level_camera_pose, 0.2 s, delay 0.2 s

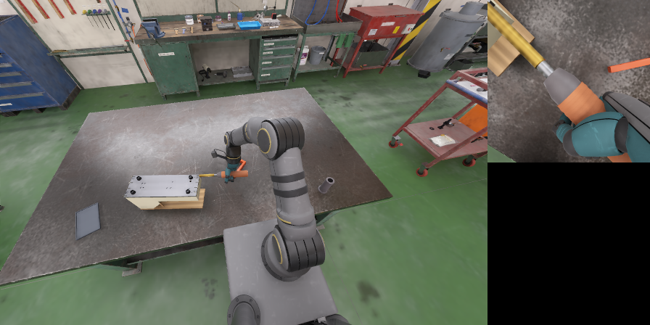R -63 655 351, -4 47 -88, 0 88 47, 0, tips 30 55 85, 17 30 60, 5 29 59. Base. Camera 1550, 0 81 59, 100 0 0
R484664338496547412500588547000t500500500i500500500m500500500 B500500500

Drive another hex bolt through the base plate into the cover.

R486657339500549413500587549000t499503498i502508486m500510488
